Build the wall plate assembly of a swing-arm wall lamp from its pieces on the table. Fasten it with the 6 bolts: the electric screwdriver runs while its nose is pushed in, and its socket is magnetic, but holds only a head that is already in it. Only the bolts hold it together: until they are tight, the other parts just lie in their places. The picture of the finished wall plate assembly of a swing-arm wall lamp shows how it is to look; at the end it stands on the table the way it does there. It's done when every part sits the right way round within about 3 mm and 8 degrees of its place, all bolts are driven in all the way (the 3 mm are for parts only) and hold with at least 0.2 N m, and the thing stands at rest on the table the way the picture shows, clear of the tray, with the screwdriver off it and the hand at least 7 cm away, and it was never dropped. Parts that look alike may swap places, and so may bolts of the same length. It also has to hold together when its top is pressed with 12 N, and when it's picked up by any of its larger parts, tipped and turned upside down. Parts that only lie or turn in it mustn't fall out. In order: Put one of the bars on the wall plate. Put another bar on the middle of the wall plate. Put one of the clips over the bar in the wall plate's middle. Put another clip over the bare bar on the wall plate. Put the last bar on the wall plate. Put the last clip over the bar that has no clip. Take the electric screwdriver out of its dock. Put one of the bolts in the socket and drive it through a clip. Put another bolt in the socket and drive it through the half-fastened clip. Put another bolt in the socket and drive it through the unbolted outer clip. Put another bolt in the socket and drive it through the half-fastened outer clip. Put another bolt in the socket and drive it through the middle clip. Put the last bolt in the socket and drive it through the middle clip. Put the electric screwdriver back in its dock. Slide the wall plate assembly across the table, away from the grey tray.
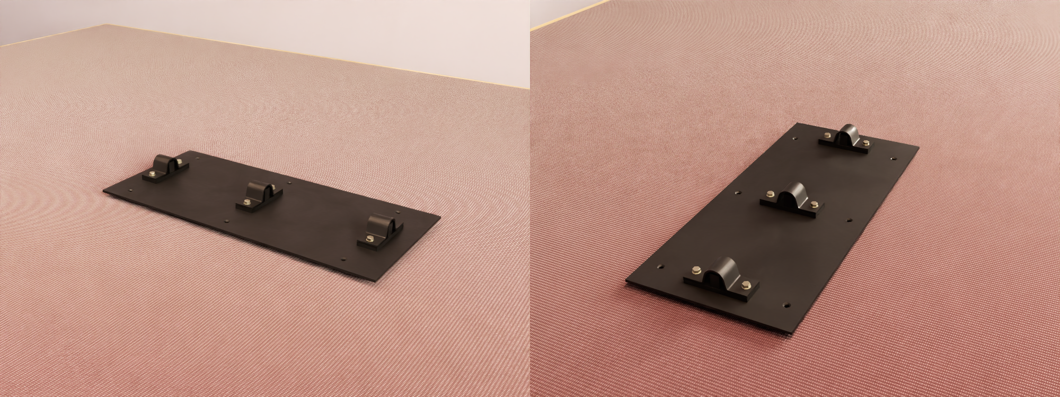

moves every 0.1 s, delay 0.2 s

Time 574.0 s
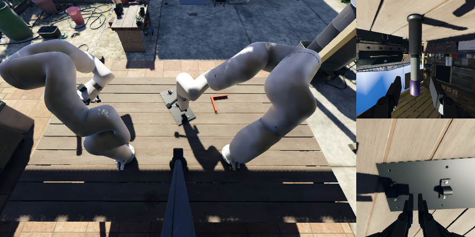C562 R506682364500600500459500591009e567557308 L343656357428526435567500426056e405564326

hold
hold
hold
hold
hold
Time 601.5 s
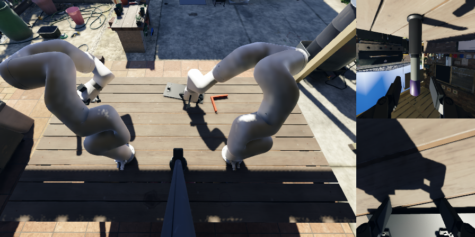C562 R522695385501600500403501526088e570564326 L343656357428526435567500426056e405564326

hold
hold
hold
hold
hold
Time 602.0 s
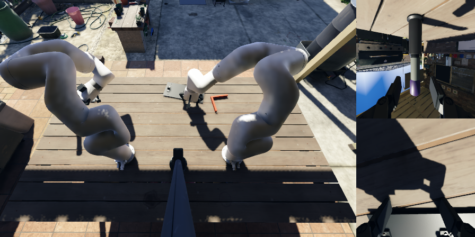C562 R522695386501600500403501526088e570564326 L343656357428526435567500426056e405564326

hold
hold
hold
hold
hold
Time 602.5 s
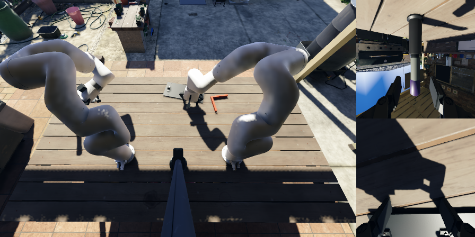C562 R522695386501600500403501526088e570564326 L343656357428526435567500426056e405564326

hold
hold
hold
R500499501
hold
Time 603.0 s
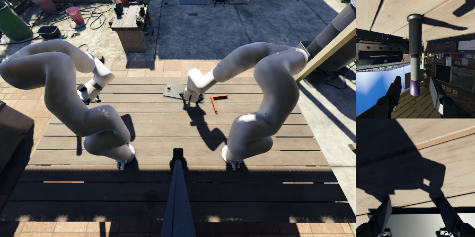C562 R522695386501600500404501526088e570564326 L343656357428526435567500426056e405564326

hold
hold
hold
hold
hold
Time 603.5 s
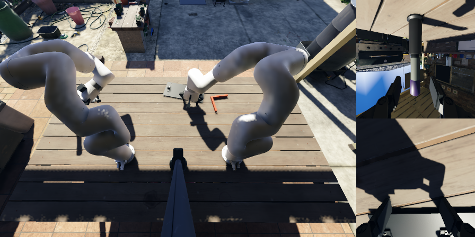C562 R522695386501600500404501526088e570564326 L343656357428526435567500426056e405564326

hold
hold
R501500502500500500500
R502500504500498500500
R503499507500497500500
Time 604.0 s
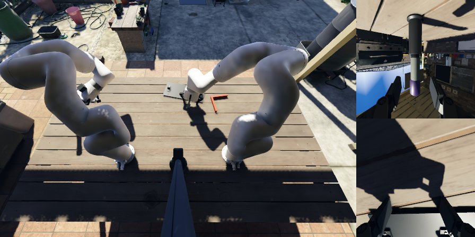C562 R522695386501600500403501526088e570564326 L343656357428526435567500426056e405564326

R505499510500496500500
R506499514500495500500
R506499517501494501500
R506499519501494501500
R506499519501495500500
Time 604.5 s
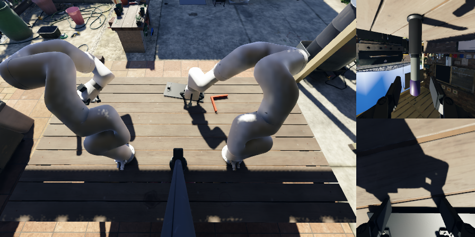C562 R524695389501600499402501517089e572565328 L343656357428526435567500426056e405564326

R507499521501496500500
R508499522501497500500
R507498522501497500500
R507498522501498500500
R507499521502498500500
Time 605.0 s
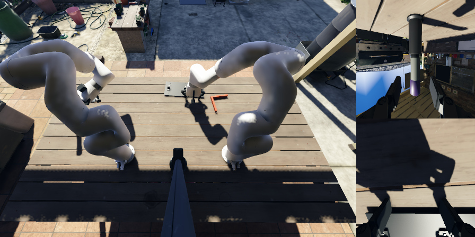C562 R527695396500600498400501506089e573567332 L343656357428526435567500426056e405564326

R505499518502499500500e498504505
R504499516501500500500
R503499513
R503498509501502500500
hold
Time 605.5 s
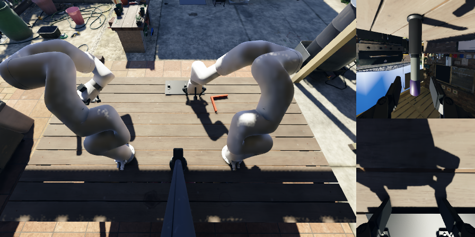C562 R528695402500600499400500499089e573569334 L343656357428526435567500426056e405564326

hold
hold
R500499503
hold
hold
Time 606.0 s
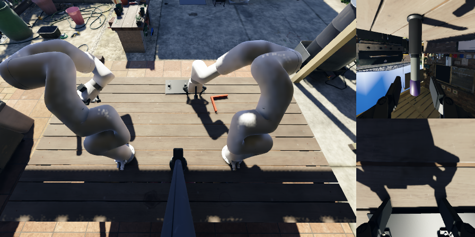C562 R529695404500600499400500500088e573569335 L343656357428526435567500426056e405564326

hold
hold
hold
hold
hold
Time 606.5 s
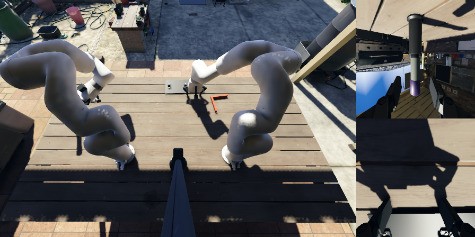C562 R529695404500600499400500500088e573569335 L343656357428526435567500426056e405564326

hold
hold
R499499501
hold
hold
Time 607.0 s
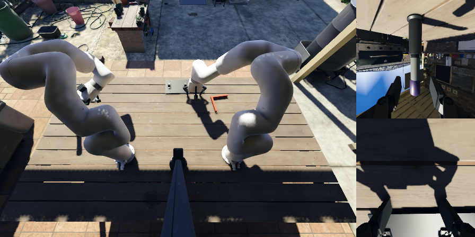C562 R529695404500600499400500500088e573569335 L343656357428526435567500426056e405564326

hold
hold
hold
hold
hold
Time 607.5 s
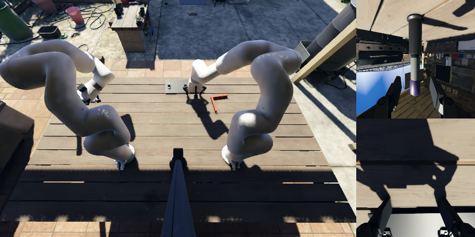C562 R529695404500600500400500500088e573569335 L343656357428526435567500426056e405564326

hold
hold
hold
hold
hold
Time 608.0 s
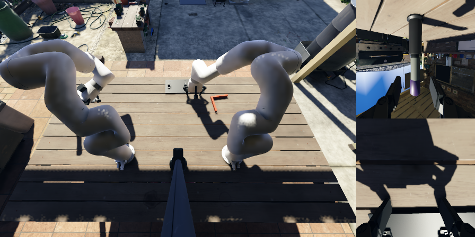C562 R529694404500600500400500500088e573569335 L343656357428526435567500426056e405564326

hold
hold
hold
hold
hold
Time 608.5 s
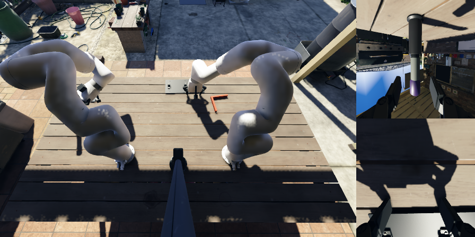C562 R529694404500600500400500500088e573569335 L343656357428526435567500426056e405564326

hold
hold
hold
hold
hold
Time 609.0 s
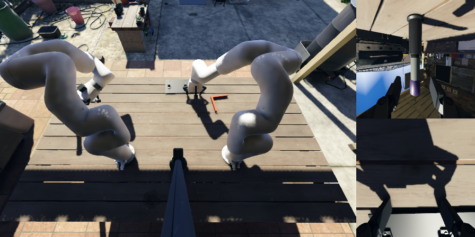C562 R529694404500600500400500501089e573569335 L343656357428526435567500426056e405564326

hold
hold
hold
hold
hold
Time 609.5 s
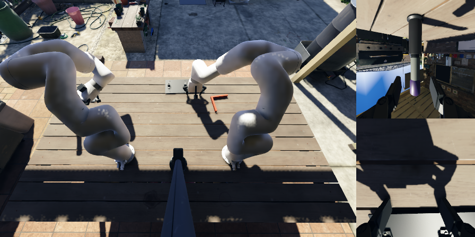C562 R529694404500600500400500501089e573569335 L343656357428526435567500426056e405564326

hold
hold
hold
hold
hold
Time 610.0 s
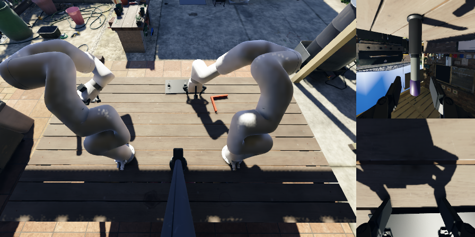C562 R529694404500600500400500501089e573569335 L343656357428526435567500426056e405564326

hold
hold
hold
R500498498500499500500
R500495496500498500500
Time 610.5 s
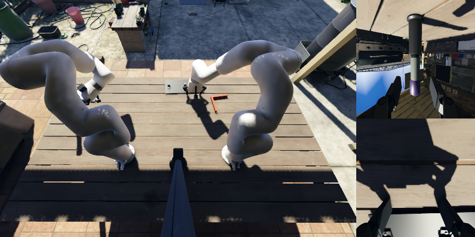C562 R529694404500600500400500501089e573569335 L343656357428526435567500426056e405564326

R499491495500498500500
R499485494500498500500
R498480496500500500500
R494480500500504500500
R489486503500509500500
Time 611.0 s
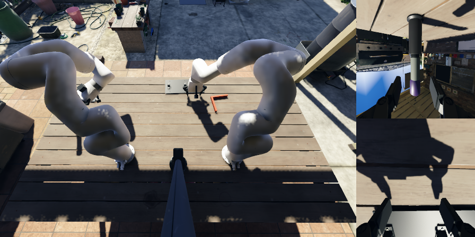C562 R529689402500600500400500497089e574566330 L343656357428526435567500426056e405564326

R481492506500513500500
R476497508499516500500
R475500509499517500500
R475499511500518500500
R474500510500518499500
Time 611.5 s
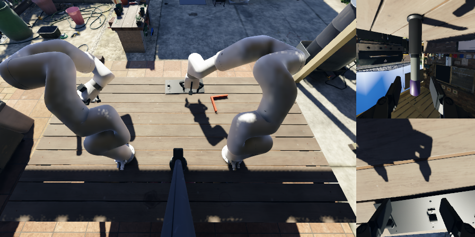C562 R520684405500600500402500520089e570568332 L343656357428526435567500426056e405564326

R473498510500518499500
R475499509501518500500
R474499509501518500500
R473500509500517500500
R473500509500517500500
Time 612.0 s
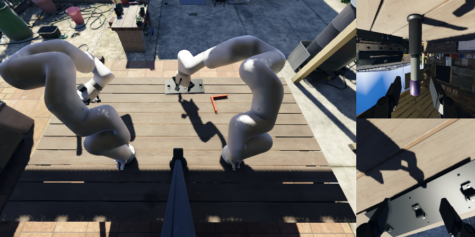C562 R506683410500600500415501552089e562574337 L343656357428526435567500426056e405564326

R474501510500518500500
R472500509501518500500
R473499510501518500500
R473500510500518500500
R475501510500518500500
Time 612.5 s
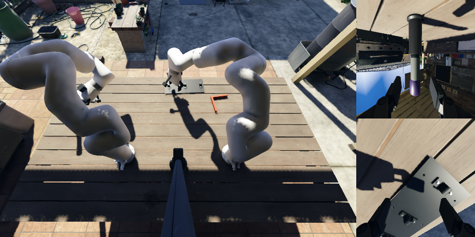C562 R489683416500600500440500580089e553582341 L343656357428526435567500426056e405564326

R474500509501517500500
R473499511501518500500
R474500509500517500500
R474500509500518500500
R475500509501517500500
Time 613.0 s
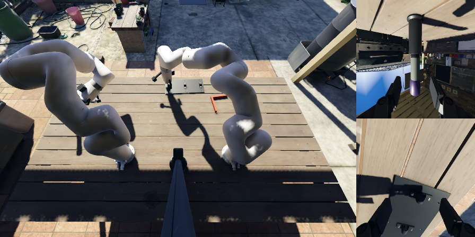C562 R476683421500600500468501595089e543595344 L343656357428526435567500426056e405564326

R479503508501514500500
R485507506500510500500
R494513504500506500500
R500516502
R501517501
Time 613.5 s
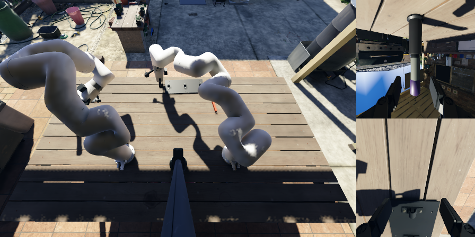C562 R466685425500600499494501600089e536612346 L343656357428526435567500426056e405564326

R501515500
R501511500
R500506500
R500504500
R501504500
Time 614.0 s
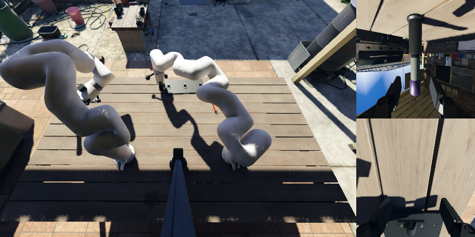C562 R466693425500600500494500600089e536613346 L343656357428526435567500426056e405564326

hold
hold
R499500500
hold
R500501500
